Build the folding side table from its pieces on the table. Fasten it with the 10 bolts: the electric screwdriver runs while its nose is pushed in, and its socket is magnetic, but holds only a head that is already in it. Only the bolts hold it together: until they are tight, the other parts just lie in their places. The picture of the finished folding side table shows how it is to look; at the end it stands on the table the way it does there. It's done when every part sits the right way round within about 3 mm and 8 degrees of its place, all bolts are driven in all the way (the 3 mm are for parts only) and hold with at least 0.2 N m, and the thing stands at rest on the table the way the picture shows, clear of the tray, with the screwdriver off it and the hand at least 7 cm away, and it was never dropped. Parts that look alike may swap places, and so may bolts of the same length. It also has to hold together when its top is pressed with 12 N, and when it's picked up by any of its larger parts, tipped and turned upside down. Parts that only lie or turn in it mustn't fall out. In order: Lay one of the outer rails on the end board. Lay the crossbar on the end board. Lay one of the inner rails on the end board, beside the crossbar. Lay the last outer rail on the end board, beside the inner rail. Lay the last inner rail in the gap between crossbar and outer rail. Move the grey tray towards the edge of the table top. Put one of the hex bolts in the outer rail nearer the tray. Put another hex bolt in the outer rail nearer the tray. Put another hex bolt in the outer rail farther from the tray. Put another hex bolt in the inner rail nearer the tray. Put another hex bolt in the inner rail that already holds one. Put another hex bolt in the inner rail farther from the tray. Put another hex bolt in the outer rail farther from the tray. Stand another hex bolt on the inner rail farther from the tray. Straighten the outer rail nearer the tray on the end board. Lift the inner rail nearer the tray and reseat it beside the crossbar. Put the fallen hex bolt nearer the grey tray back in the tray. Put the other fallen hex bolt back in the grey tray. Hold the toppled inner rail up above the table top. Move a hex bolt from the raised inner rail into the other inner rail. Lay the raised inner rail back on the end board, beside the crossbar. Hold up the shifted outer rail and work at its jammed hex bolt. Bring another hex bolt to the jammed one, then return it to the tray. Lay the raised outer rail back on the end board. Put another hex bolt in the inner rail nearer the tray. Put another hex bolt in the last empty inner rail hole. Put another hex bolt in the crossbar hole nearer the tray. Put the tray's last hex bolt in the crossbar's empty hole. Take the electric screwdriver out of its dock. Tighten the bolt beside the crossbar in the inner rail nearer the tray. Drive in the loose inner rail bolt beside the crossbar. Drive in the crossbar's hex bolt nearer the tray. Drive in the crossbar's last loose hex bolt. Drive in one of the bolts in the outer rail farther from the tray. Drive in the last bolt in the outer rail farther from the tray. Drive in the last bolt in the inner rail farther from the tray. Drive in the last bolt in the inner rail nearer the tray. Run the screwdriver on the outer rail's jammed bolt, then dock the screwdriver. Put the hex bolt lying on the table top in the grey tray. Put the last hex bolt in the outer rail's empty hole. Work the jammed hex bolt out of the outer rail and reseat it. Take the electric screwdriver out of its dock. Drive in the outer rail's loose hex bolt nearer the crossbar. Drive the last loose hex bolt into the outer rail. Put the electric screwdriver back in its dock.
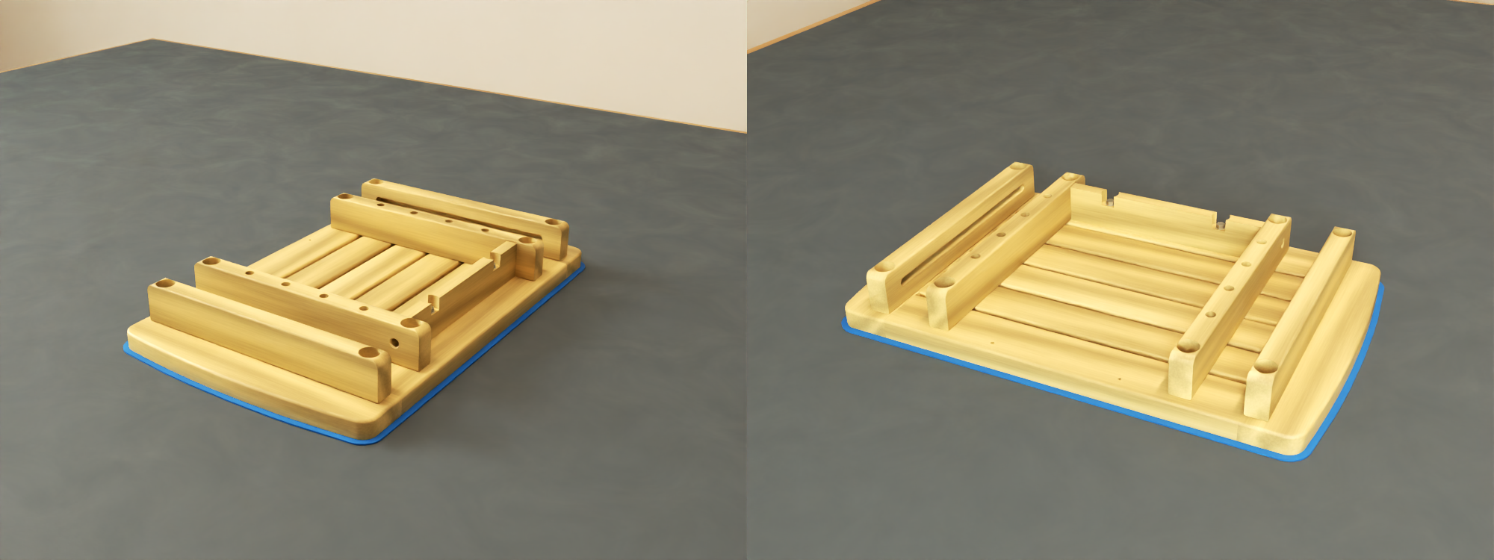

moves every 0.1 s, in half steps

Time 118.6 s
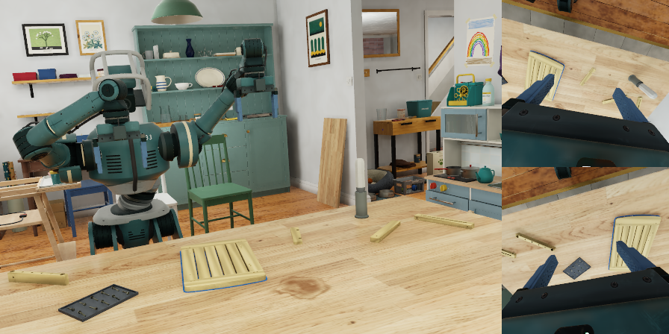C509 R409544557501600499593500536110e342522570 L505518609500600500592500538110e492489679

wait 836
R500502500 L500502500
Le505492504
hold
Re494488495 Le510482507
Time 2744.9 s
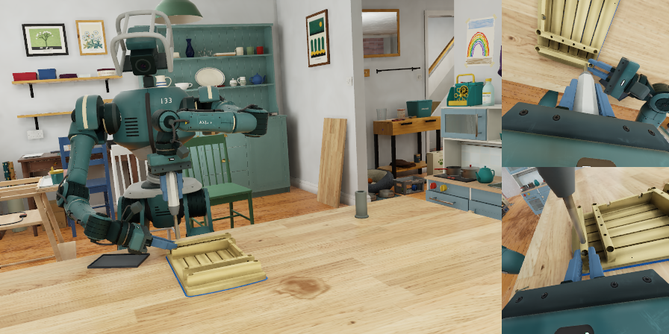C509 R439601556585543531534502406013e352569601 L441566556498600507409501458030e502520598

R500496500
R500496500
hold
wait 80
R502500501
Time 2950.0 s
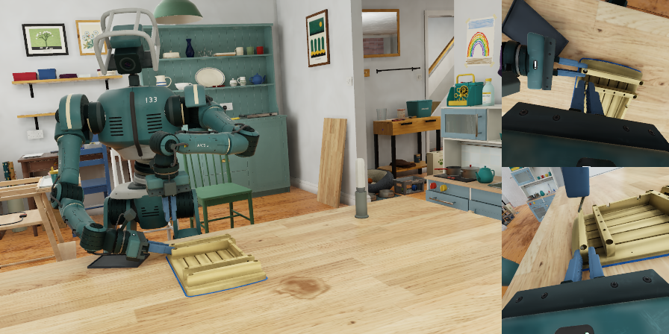C509 R437604555588535532534501406013e349569599 L439580552495599514594500534006e493535599

L499512502
L500512503
L502512501
L500512500
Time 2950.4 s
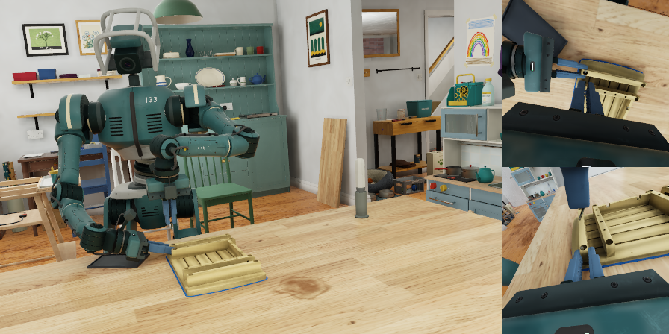C509 R437604555588535532534501406013e349569599 L439583553495599514594500534006e493536599

L499512502
L499510502
L500510500502498501500
L500512500
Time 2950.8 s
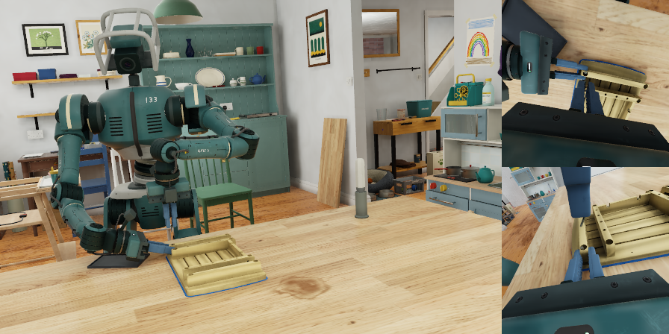C509 R437604555588535532534501406013e349569599 L439585553495599514594500534006e493537600

L499512502
L500512500
L500510500
L500510500
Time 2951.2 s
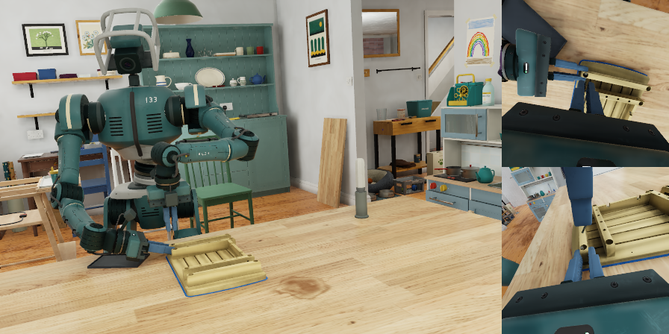C509 R437604555588535532534501406013e349569599 L439588553494599514594500535006e492538600

L500512500
L500512500
L500512500
L500512500
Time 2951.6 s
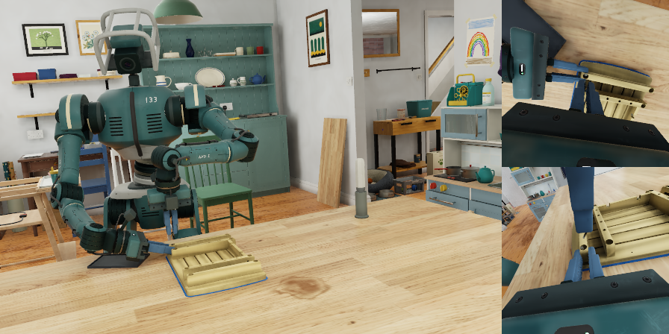C509 R437604555588535532534501406013e349569599 L439590553494599514594500535006e492539601

L500512500
L500510500
L500510500
L500508500
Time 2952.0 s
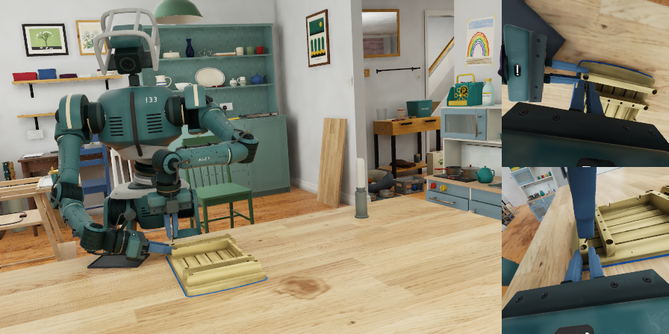C509 R437604555588535532534501406013e349569599 L439592553494599514594500535006e492540601

hold
hold
hold
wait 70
L498504499497500500500
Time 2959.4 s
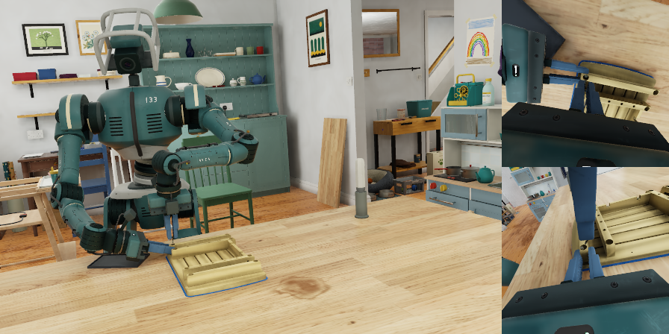C509 R437604555588535532534501406013e349569599 L439593553494599514594500535006e492540601

L497506500496500499500
L499506502494500498500
L502504501
L500506503496500499500
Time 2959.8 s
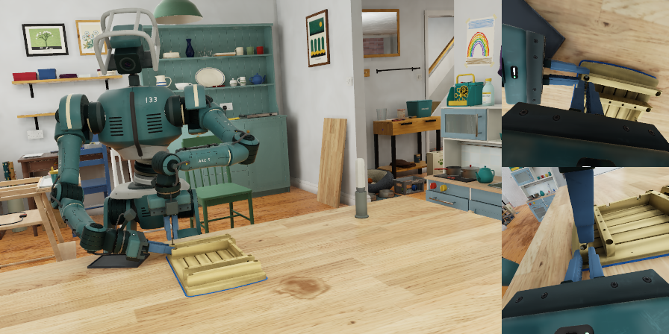C509 R437604555588535532534501406013e349569599 L438594553495599511594501535006e493541602

L499506502
L499506502498500499500
L499504502
L500504503
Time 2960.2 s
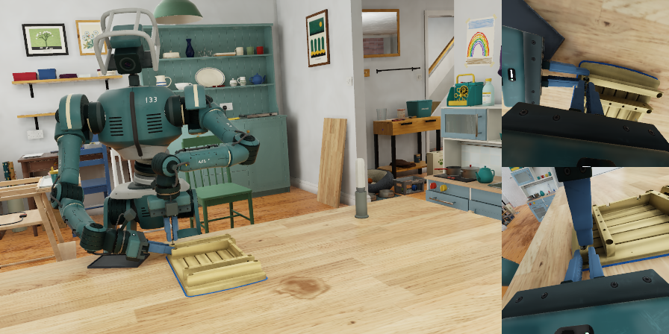C509 R437604555588535532534501406013e349569599 L438595553496599509594501535006e493541602

L499504502
L499504502502500501500
L499502502504500501500
L500502500506500502500
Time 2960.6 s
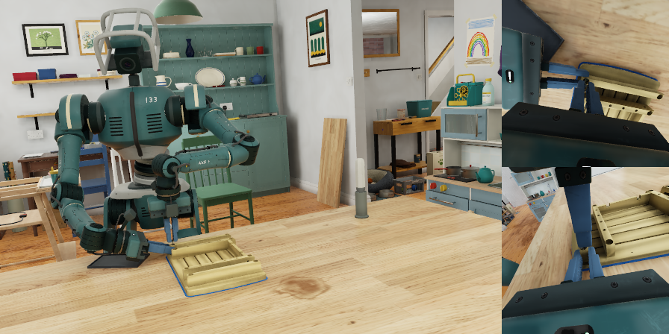C509 R437604555588535532534501406013e349569599 L438596554495599511594501535006e493542602

hold
L500500500
hold
hold
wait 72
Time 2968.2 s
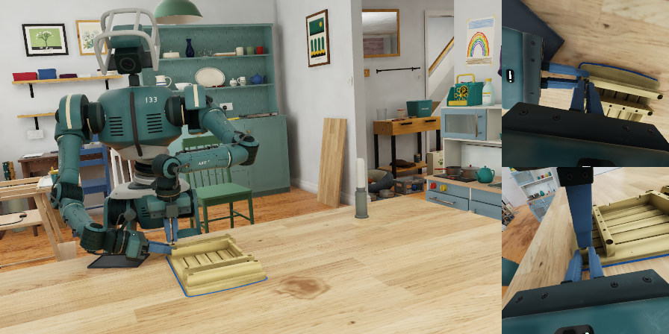C509 R437604555588535532534501406013e349569599 L438596554495599512594501535006e492542602

L503500500503500500500
hold
L500500500502500501500
L500500500502500501500
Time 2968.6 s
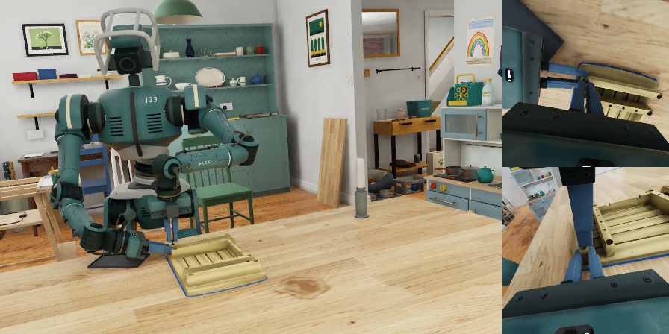C509 R437604555588535532534501406013e349569599 L438596554494599514594501535006e492542602

hold
hold
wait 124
L500500500502500501500
L498500499506500502500
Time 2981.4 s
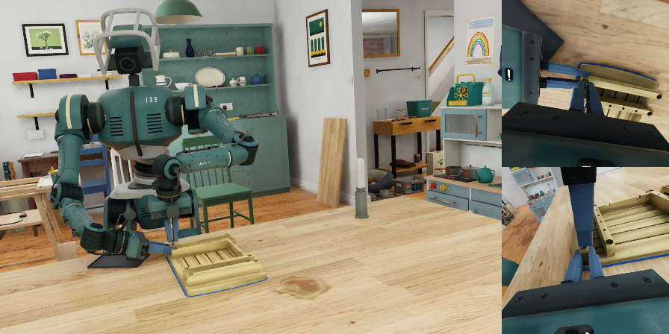C509 R437604555588535532534501406013e349569599 L438596554494599515594501535006e492542602

L500500497510500503500
L500500497509500504500
hold
L500500500
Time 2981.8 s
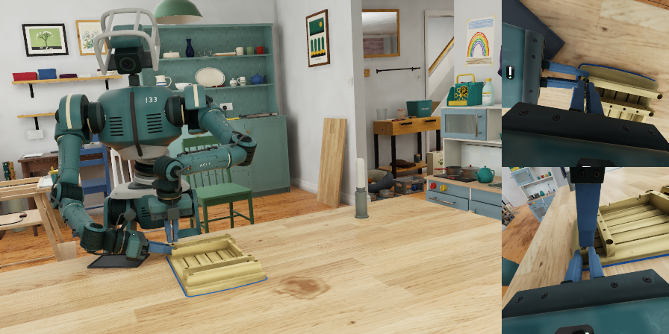C509 R437604555588535532534501406013e349569599 L438596553491598520594501535006e490542601

hold
hold
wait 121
L500500500503500500500
L501500498506500502500
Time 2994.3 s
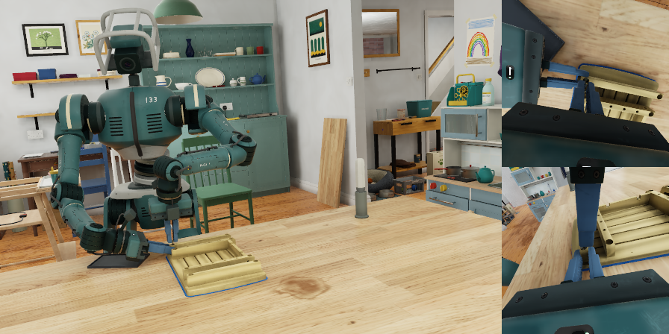C509 R437604555588535532534501406013e349569599 L438596553492597521594501535006e490542601

L501500498509500502500
L501500498510500503500
L500502497510500503500
L500502497509500504500
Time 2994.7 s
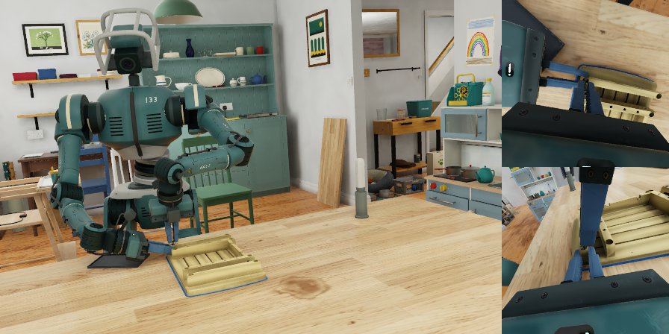C509 R437604555588535532534501406013e349569599 L439596553489595528594500535006e488542599

L500502497508500503500
hold
hold
L500500500
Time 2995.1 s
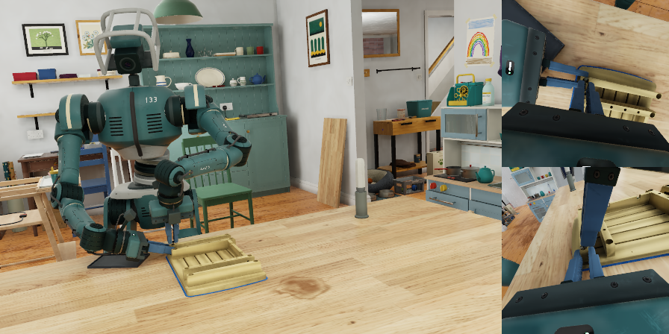C509 R437604555588535532534502406013e349569598 L439596553488594532594500535006e486542598

hold
hold
hold
hold
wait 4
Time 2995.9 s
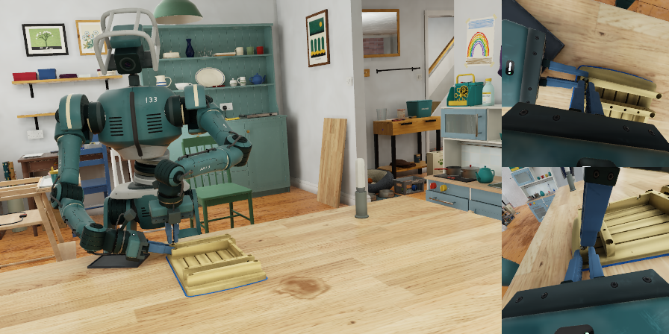C509 R437604555588535532534502406013e349569599 L439596553488594531594500535006e486542599

hold
hold
hold
hold
hold
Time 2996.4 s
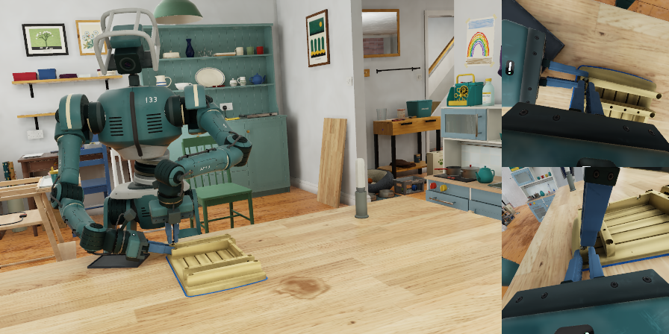C509 R437604555588535532534502406013e349569599 L439596553488594531594500535006e486542599

hold
hold
hold
hold
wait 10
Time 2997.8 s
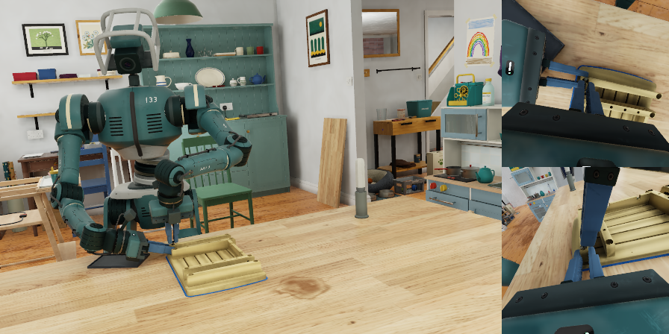C509 R437604555588535532534502406013e349569599 L439596553488594531594500535006e486542599

hold
hold
hold
hold
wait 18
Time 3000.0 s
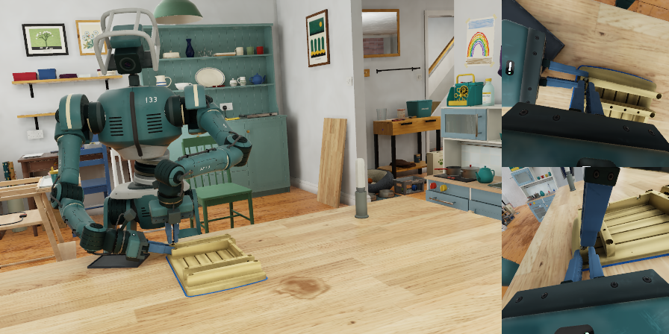C509 R437604555588535532534502406013e349569599 L439596553488594531594500535006e486542599

hold
hold
hold
hold
hold
hold
hold
hold
hold
hold
hold
hold
hold
hold
hold
hold
hold
hold
hold
hold
hold
hold
hold
hold
hold
hold
hold
hold
hold
hold
hold
L500500500502500501500
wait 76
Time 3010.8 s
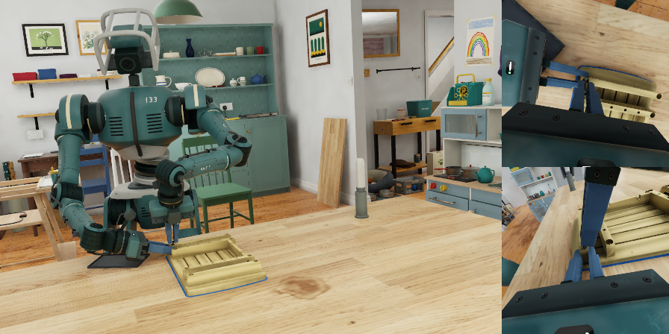C509 R437604555588535532534502406013e349569599 L439596553488594531594500535006e486542598

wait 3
L500500500504500501500
L500500497508500503500
L500500497510500503500
L500500497512500504500
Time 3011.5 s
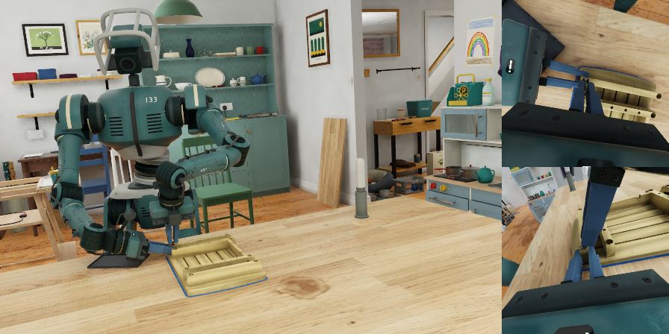C509 R437604555588535532534502406013e349569598 L439596553487593535594500535006e484541597

L500502497509500504500
L500502497509500504500
L498502499508500503500
hold
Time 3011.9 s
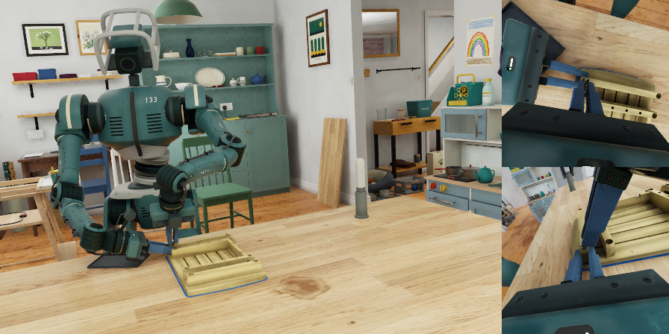C509 R437604555588535532534503406013e349569598 L439596552484589542594500535006e481541596

hold
hold
hold
hold
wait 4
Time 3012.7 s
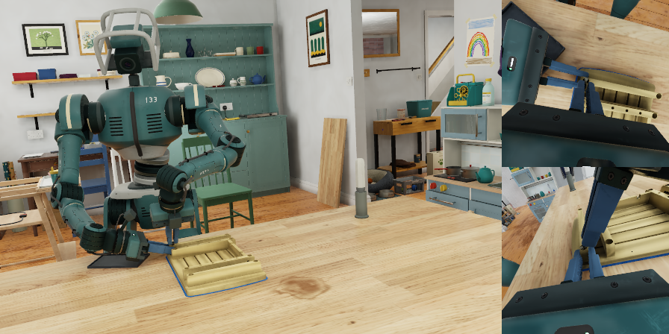C509 R437604555588535532534502406013e349569598 L439596552484589542594500535006e481541596

hold
hold
hold
hold
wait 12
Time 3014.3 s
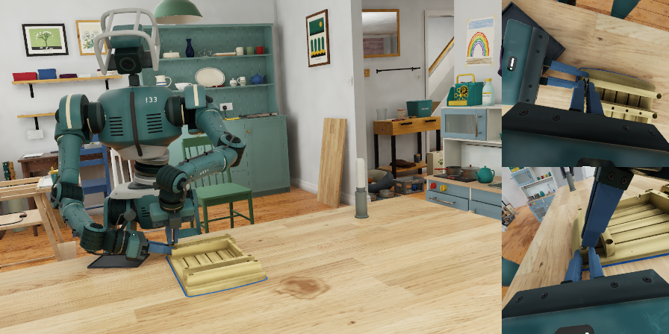C509 R437604555588535532534502406013e349569598 L439596552484589542594500535006e481541596

hold
hold
hold
hold
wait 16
